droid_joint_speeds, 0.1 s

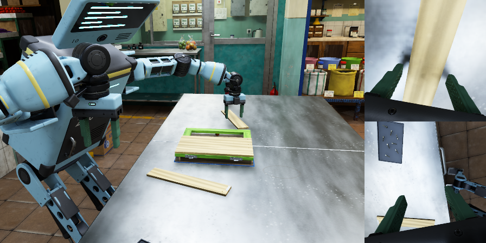R joints 133 64 -77 122 -71 108 136, 400 -298 266, 0 0 -100, -96 -27 0, 66. L joints 123 70 -120 45 -68 71 96, 457 719 21, 0 0 -100, 82 57 0, 74. Torso joints 357. Base. Camera 885 -832 563, -41 85 -34, 90 43 -3

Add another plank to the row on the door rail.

[0.00, 0.00, 0.00, 0.00, 0.00, 0.00, 0.00, 0.40, -0.04, -0.02, 0.01, -0.03, 0.03, -0.02, -0.02, 0.36, 0.000, 0.000, 0.000, 0.00]
